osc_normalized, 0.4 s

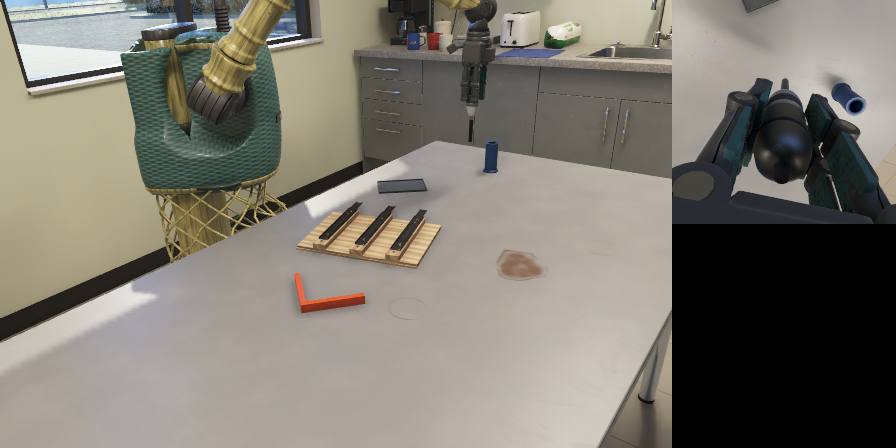R 823 -133 1039, -4 -2 -100, 46 88 -3, 33. Base. Camera 678 -1735 1374, -16 89 -42, 99 15 -6

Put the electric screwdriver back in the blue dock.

[0.303, 0.436, -0.074, -0.005, 0.000, 0.811, 0.59, 0.000, 0.000, 0.000]
